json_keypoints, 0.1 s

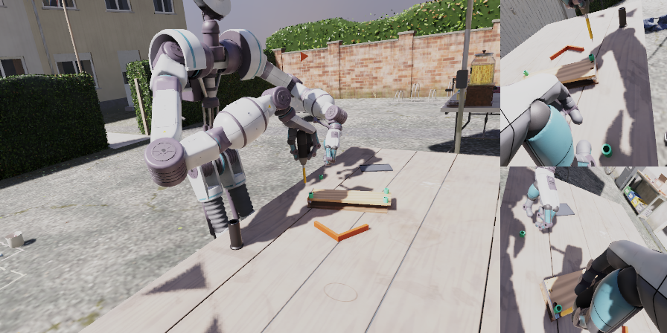R 426 -2 983, -4 -7 -100, 55 83 -8, 22, tips 23 37 153, 34 77 154, 8 81 153. L 369 316 839, -19 -14 -97, -56 83 -1, 15, tips 24 -33 133, 26 -83 135, 8 -54 93. Base. Camera 1056 -1065 1352, -61 73 -31, 78 61 -11
{"right": {"points": [431.2, 5.7, 1102.6, 414.4, -19.5, 984.6, 437.3, 15.0, 981.3], "thumb": [22.6, 37.2, 153.0], "index": [33.9, 77.1, 153.6], "middle": [8.2, 81.3, 152.7]}, "left": {"points": [391.6, 332.7, 956.1, 358.9, 331.1, 839.3, 378.7, 301.6, 839.5], "thumb": [24.1, -32.9, 133.1], "index": [25.5, -83.5, 134.9], "middle": [8.0, -54.1, 93.3]}, "base": [0.0, 0.0, 0.000]}

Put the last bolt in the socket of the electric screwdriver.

{"right": {"points": [424.0, -2.2, 1103.5, 411.8, -24.9, 985.6, 425.7, -2.0, 982.8], "thumb": [23.5, 62.2, 145.0], "index": [32.4, 69.3, 150.8], "middle": [7.7, 62.5, 143.8]}, "left": {"points": [372.0, 327.1, 937.4, 344.4, 332.2, 819.4, 362.4, 301.0, 819.3], "thumb": [24.0, -32.3, 133.5], "index": [25.6, -83.4, 134.9], "middle": [8.0, -54.1, 93.4]}, "base": [0.1, -0.2, 0.000]}
